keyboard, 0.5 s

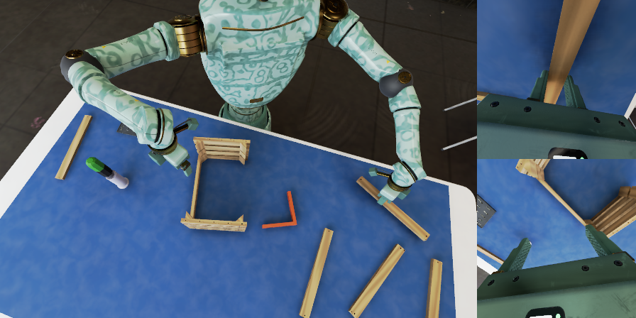R -178 623 263, -4 100 4, 78 6 -62, 101. L 591 873 214, 15 97 -20, 75 2 66, 30. Base. Camera 910, 2 92 40, 100 -2 0

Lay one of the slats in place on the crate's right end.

R> d29 r3 w5 i8 e16 j7 x9 L> a73 r54 w19 k9 e5 j12 x10
